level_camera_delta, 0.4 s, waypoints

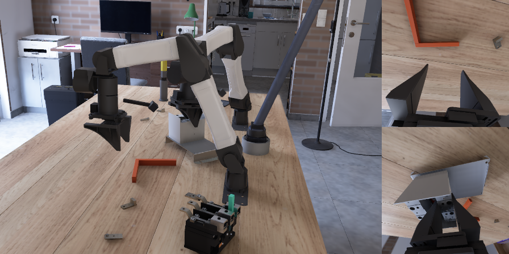R 25 440 1303, -11 99 -7, 52 0 -86, 27. L -187 433 1080, -1 100 -3, -17 -3 -99, 75. Camera 1302, 1 33 94, 100 -3 0

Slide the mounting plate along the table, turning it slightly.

R502506499499500502490
